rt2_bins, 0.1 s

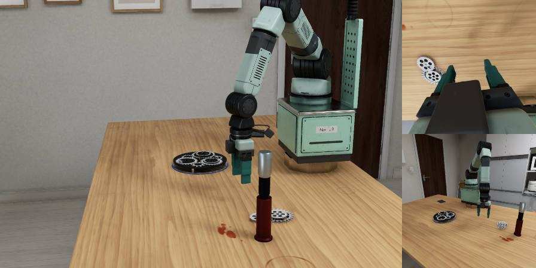R 326 283 82, -1 0 -100, 14 -99 0, 70. Camera 613 1656 594, -11 -96 -26, -99 12 -2

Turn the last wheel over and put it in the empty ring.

0 124 146 126 128 128 128 66
